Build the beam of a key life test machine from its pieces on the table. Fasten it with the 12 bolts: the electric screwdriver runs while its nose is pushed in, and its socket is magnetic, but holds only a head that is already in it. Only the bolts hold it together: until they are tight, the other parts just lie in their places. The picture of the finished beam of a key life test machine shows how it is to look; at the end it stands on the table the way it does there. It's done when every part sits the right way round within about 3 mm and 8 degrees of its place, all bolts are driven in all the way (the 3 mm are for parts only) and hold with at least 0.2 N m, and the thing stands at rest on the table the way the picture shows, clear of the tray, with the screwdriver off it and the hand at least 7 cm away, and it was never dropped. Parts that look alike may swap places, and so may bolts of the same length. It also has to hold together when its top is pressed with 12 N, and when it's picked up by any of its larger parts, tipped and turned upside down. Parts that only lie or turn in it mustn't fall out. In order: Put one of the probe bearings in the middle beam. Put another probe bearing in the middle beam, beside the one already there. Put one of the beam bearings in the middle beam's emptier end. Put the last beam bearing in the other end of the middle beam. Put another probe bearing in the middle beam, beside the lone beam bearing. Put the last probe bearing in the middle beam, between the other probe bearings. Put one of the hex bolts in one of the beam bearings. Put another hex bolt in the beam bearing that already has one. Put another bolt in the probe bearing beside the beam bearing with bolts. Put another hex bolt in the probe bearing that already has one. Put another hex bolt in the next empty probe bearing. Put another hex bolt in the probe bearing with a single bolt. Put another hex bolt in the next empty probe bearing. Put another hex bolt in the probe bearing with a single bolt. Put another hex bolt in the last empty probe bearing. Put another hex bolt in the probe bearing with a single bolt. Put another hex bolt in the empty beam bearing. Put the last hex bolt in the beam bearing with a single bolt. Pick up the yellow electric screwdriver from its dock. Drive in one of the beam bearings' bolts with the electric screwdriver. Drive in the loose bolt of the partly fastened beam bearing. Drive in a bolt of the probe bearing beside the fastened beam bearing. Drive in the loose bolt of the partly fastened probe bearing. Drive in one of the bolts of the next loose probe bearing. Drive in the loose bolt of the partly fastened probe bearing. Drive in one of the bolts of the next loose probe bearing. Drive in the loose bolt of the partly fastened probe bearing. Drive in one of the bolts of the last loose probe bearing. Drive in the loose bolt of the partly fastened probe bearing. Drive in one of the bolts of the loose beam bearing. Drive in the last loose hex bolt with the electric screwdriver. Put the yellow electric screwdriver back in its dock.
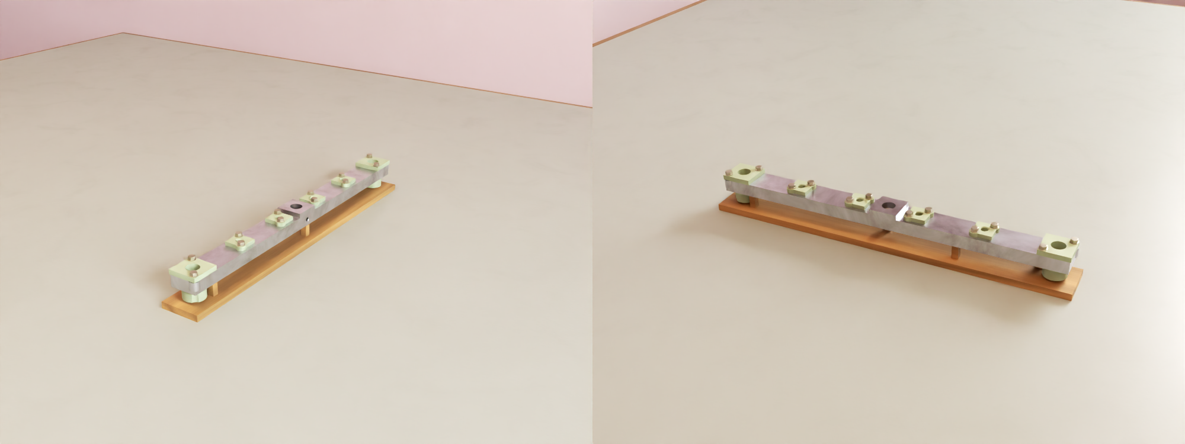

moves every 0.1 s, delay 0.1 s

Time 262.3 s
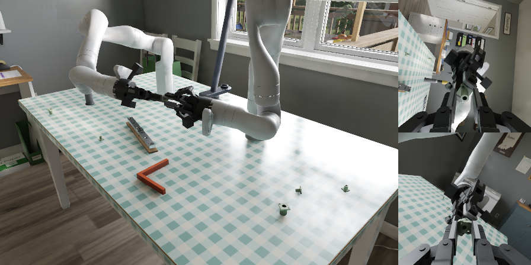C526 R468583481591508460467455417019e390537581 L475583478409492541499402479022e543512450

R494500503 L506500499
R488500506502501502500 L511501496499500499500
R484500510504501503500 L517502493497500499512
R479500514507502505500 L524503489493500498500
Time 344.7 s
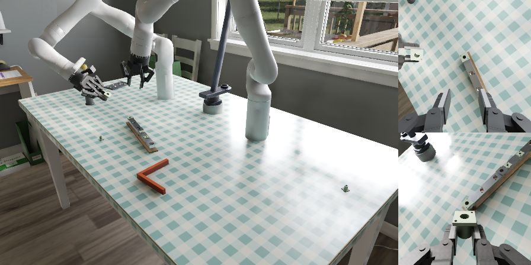C526 R401611564579561506483530406019e377517609 L434594549472591532596528505039e521477518

R551494481500498484500 L499501501
R545494483499499485500
R538494486499499487500
R528495489499500490500 L500500500
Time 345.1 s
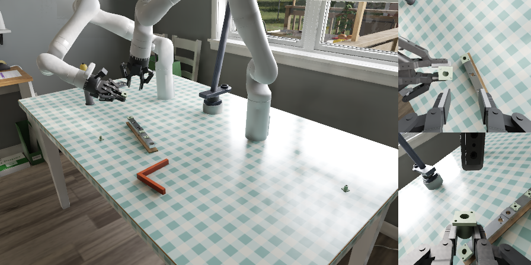C526 R421608557590542508493533406019e376525603 L433594549472590532596528506039e521477518

R518497492499500494500e502507492
R508498496500500497500
R503499499500500498500
hold
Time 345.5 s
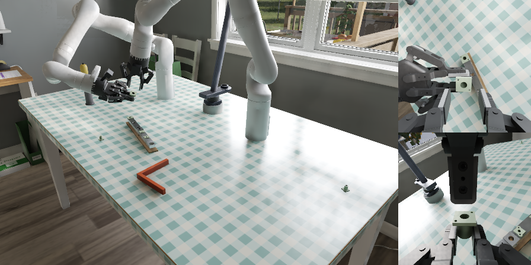C526 R428607554593535509497533406019e377527600 L433594549472590532596528506039e521477518

R499501500
hold
hold
hold
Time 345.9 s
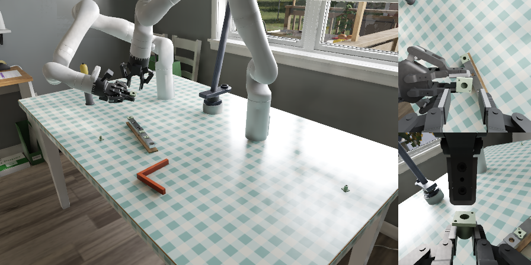C526 R428607554594534509497533405019e377527600 L433594549472590532596528506039e521477518

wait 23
L500501501500501500500
L498503501499502501500
L497505502499503501500
L496508503499504500500
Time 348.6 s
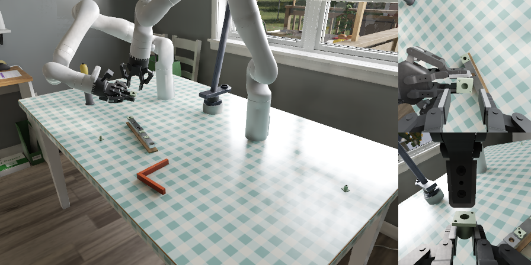C526 R428607554594534509497533405019e377527600 L433595549472590532596529503039e520478518

L495510504499504500500
L496510504500503501500
L497507503500502501500
L498507501
